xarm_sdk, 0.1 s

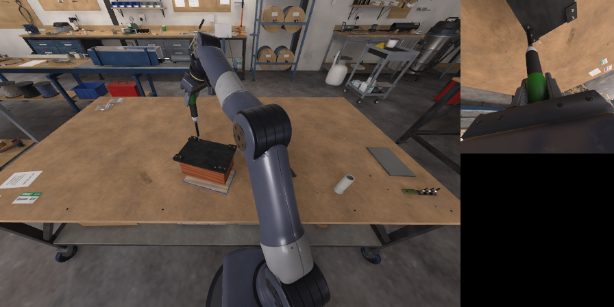R 627 320 396, 25 43 -87, -87 50 0, 35. Base. Head 0 45. Camera 23 154 697, 70 0 -71, 0 -100 0
arm.set_servo_cartesian([627.0, 320.3, 395.6, 179.7, 29.8, -120.1])
arm.set_gripper_position(269)
base.move(0.0, 0.0, 0.0)
head.move(0.0, 45.4)

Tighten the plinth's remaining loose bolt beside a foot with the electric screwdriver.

arm.set_servo_cartesian([626.5, 320.3, 395.2, 179.8, 29.8, -120.2])
arm.set_gripper_position(2)
base.move(-0.1, 0.1, 0.0)
